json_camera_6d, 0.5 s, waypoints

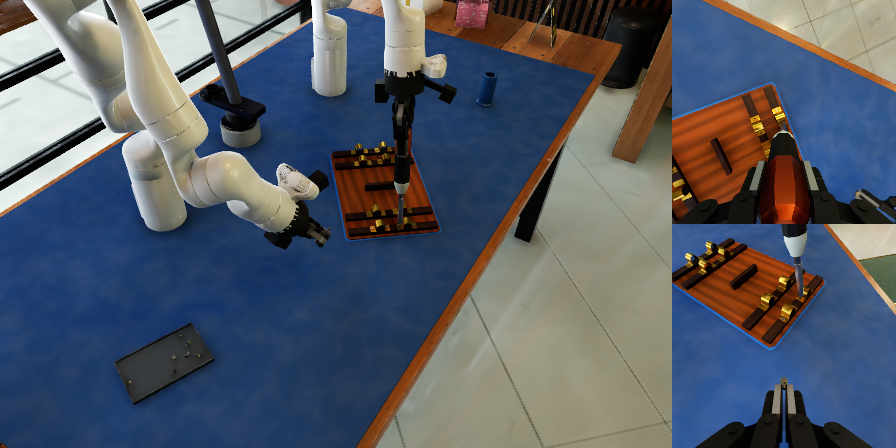R -31 16 1065, 47 26 85, 67 52 -53, 2. L 133 -163 1100, 5 86 51, -24 51 -83, 30. Camera 1617, 0 -72 -70
{"right": {"position": [-0.031, 0.016, 1.065], "rotation": [0.576, -0.815, -0.068, 0.672, 0.519, -0.528], "gripper": 0.002}, "left": {"position": [0.133, -0.163, 1.100], "rotation": [0.970, 0.080, -0.228, -0.236, 0.508, -0.829], "gripper": 0.030}}

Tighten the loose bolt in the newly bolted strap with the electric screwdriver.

{"right": {"position": [-0.032, 0.016, 1.066], "rotation": [0.575, -0.815, -0.068, 0.672, 0.519, -0.529], "gripper": 0.001}, "left": {"position": [0.131, -0.158, 1.107], "rotation": [0.970, 0.081, -0.228, -0.237, 0.507, -0.829], "gripper": 0.000}}
